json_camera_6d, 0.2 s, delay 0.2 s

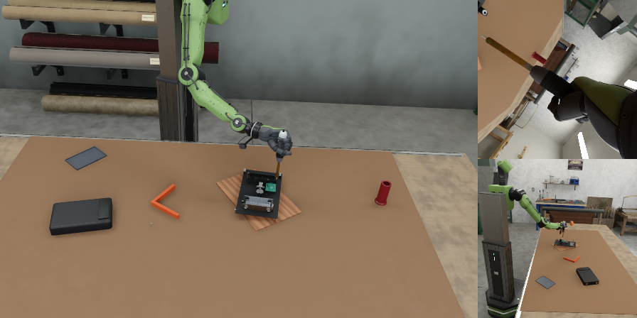R 181 -24 1617, 43 61 -67, 90 -19 39, 0, tips 35 64 103, 20 38 67, 5 37 67, -9 35 61. Base. Camera 1953, 4 -80 -60
{"arm": {"position": [0.181, -0.024, 1.617], "rotation": [-0.109, 0.771, 0.628, 0.898, -0.194, 0.394], "gripper": 0.000, "thumb": [0.035, 0.064, 0.103], "index": [0.020, 0.038, 0.067], "middle": [0.005, 0.037, 0.067], "ring": [-0.009, 0.035, 0.061]}, "base": [0.000, 0.000, 0.000]}

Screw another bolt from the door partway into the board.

{"arm": {"position": [0.177, -0.018, 1.624], "rotation": [-0.101, 0.769, 0.631, 0.895, -0.207, 0.395], "gripper": 0.000, "thumb": [0.034, 0.065, 0.102], "index": [0.020, 0.045, 0.058], "middle": [0.006, 0.046, 0.059], "ring": [-0.011, 0.044, 0.053]}, "base": [0.000, 0.000, 0.000]}
